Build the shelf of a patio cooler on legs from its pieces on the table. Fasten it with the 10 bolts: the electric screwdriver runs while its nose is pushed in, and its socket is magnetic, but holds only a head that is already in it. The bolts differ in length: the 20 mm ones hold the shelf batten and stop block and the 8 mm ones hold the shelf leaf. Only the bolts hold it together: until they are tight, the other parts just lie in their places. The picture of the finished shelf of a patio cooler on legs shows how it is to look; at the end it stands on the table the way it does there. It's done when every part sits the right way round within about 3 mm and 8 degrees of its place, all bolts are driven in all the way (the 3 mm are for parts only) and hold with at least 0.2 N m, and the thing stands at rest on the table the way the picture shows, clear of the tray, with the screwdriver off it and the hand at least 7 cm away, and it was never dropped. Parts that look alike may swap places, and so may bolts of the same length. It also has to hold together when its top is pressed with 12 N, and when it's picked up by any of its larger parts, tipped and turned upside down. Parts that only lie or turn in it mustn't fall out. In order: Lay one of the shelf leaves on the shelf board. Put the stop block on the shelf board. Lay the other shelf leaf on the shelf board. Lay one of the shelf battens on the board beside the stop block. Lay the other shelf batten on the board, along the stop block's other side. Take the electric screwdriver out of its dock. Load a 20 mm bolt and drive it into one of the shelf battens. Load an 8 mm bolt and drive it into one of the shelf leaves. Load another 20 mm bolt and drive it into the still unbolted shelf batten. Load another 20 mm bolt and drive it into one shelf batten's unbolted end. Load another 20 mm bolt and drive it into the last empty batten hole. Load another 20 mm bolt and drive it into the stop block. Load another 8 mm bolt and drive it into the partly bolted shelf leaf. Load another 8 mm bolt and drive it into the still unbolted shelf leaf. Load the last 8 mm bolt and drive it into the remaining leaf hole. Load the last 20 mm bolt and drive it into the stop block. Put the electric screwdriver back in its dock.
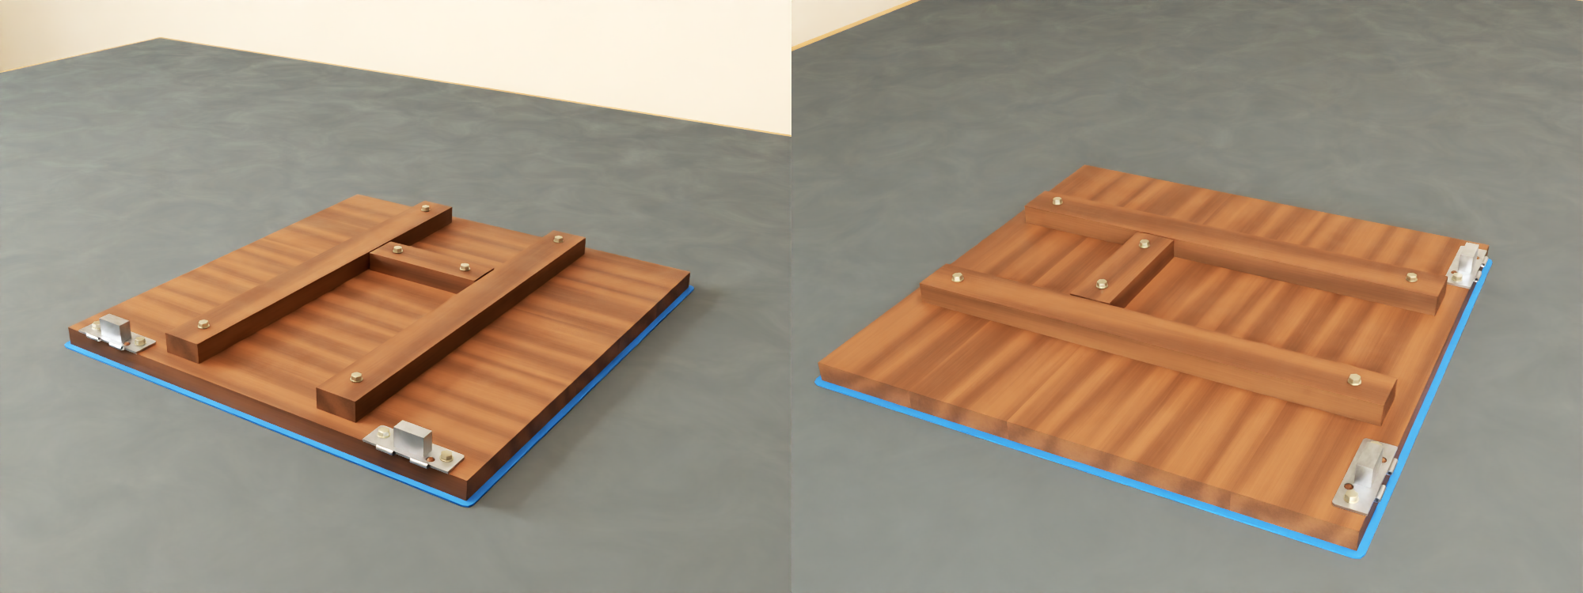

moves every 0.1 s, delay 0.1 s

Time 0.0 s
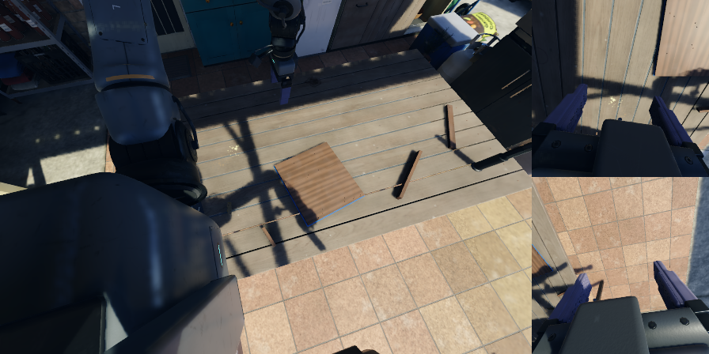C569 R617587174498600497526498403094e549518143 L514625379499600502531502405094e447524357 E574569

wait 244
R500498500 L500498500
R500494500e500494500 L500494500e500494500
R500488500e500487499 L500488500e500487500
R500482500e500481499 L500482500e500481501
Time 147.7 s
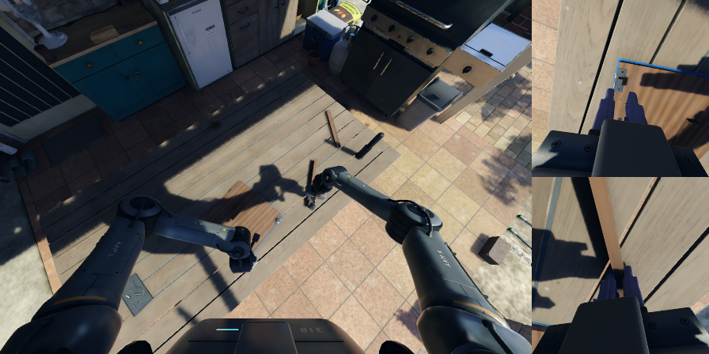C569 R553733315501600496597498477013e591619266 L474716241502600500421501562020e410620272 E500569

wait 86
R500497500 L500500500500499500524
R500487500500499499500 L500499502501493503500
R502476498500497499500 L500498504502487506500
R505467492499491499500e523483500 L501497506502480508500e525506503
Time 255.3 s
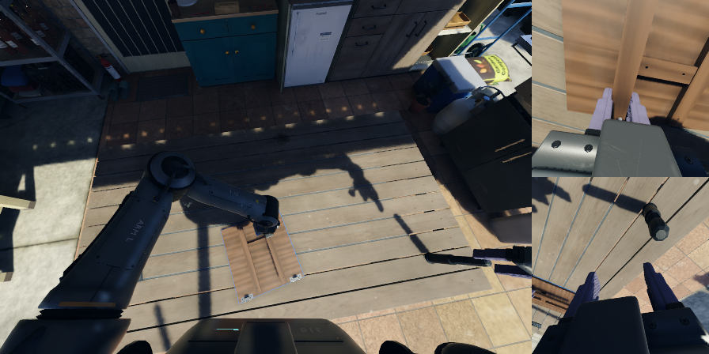C569 R668651236484599498580512441066e638534192 L501710265502600500407502463025e444594285 E500569

R529509496499502490500
R516506497500501494500
hold
R500501500
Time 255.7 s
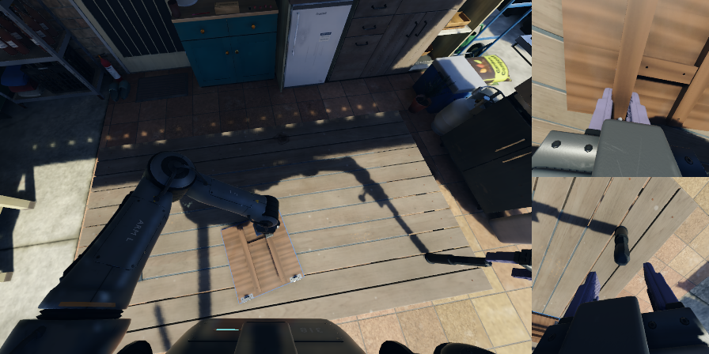C569 R682655234500600496579498439066e639537194 L500710265502600501407502463025e444594285 E500569

hold
hold
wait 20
L500503499
L501509499500501500500
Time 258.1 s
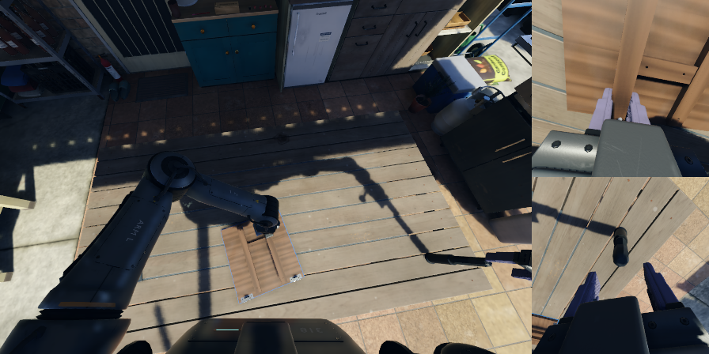C569 R681655234500600496579498439066e639537194 L500711265501600501407502463025e445595285 E500569

L502511499e500511495
L501510499
L499507500e496509496
R500501500
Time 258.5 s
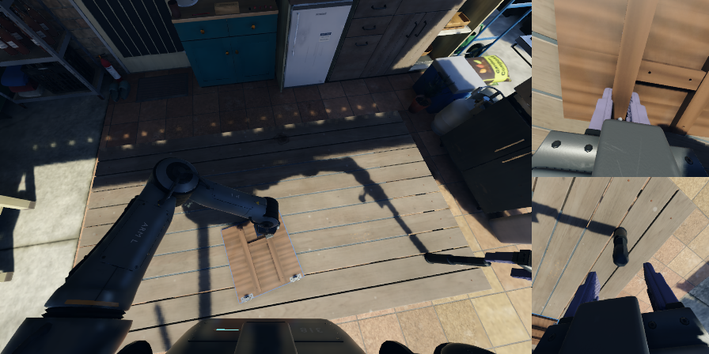C569 R684655239500600496580498440066e642536199 L503715269501600501407502463025e446599286 E500569

L500500500
hold
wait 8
L500501501
L500502501
